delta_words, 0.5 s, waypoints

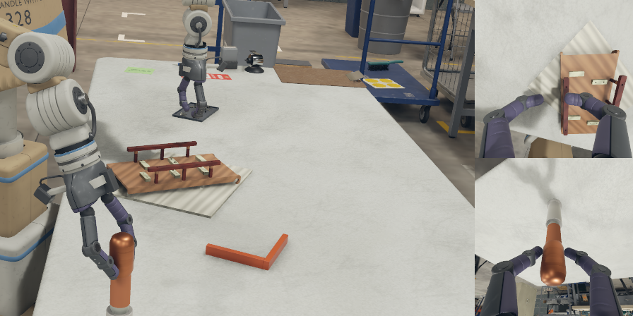R -117 554 987, 42 90 -13, 31 0 95, 34, tips 0 -26 146, 0 25 146. L -60 609 1848, 0 100 1, 47 1 -88, 30, tips 0 23 130, 0 -23 131. Base. Camera 739, 3 36 93, 100 -9 0

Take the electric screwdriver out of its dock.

R right 0 open 18t500492500i500510500 L right 0 tipaway 0t500499500i500500500 B500500500
